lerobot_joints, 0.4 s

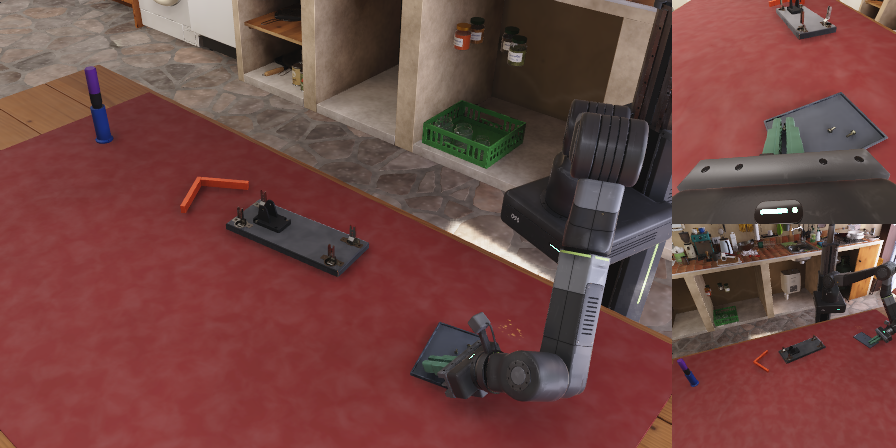R joints -42 73 70 -50 79 -33, 591 195 22, 20 -82 -54, -97 -24 0, 6. Torso joints 437. Base. Camera 1177 883 971, -40 -71 -59, -87 49 0
{"j1.pos": -41.8, "j2.pos": 73.0, "j3.pos": 70.1, "j4.pos": -49.6, "j5.pos": 79.0, "j6.pos": -32.7, "grip.pos": 5, "t1.pos": 437.5, "forward.pos": 0.0, "left.pos": 0.0, "turn_left.pos": 0.0}

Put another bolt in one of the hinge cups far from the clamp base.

{"j1.pos": -43.0, "j2.pos": 71.8, "j3.pos": 69.3, "j4.pos": -48.5, "j5.pos": 80.8, "j6.pos": -33.7, "grip.pos": 0, "t1.pos": 437.6, "forward.pos": -0.1, "left.pos": 0.2, "turn_left.pos": 0.0}
